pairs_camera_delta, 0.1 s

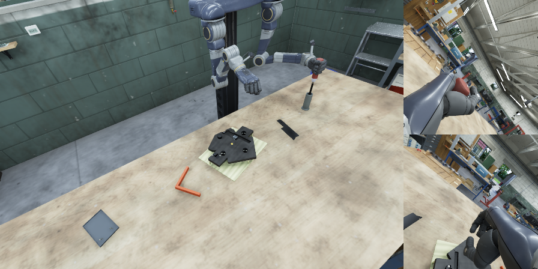R 261 -196 971, 25 84 48, 46 33 -82, 1, tips 17 35 106, 18 59 107, 7 44 74, -10 40 66, -21 39 60. L 597 -365 1034, -71 43 -56, -70 -34 63, 0, tips 36 -63 103, 20 -35 71, 6 -34 70, -9 -31 65, -21 -30 62. Base. Camera 829, -12 -72 -68

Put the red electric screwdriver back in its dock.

R: position x=+0 y=+0 z=+0 grip=+1 thumb thumb_x=+0 thumb_y=+0 thumb_z=+0 index index_x=+0 index_y=+0 index_z=+0 middle middle_x=+0 middle_y=+0 middle_z=+0 ring ring_x=+0 ring_y=+0 ring_z=+0 little little_x=+0 little_y=+0 little_z=+0 | L: position x=+3 y=+18 z=+17 rotation rx=+0.2 ry=+0.2 rz=-0.3 grip=+1 thumb thumb_x=-2 thumb_y=-3 thumb_z=-1 index index_x=+2 index_y=-9 index_z=-15 middle middle_x=-1 middle_y=-13 middle_z=-10 ring ring_x=-1 ring_y=-13 ring_z=-11 little little_x=+1 little_y=-9 little_z=-14 | base forward=+0 left=+0 turn_left=+0.0
